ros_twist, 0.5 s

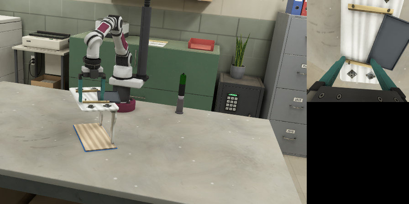R 494 2 207, 0 0 -100, -56 83 0, 80. Camera 1778 473 669, -94 -15 -32, -19 98 9

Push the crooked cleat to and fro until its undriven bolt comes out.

twist: {linear: {x: 0.001, y: -0.002, z: 0.033}, angular: {x: 0.00, y: 0.00, z: 0.36}}
gripper: {position: 0.080}
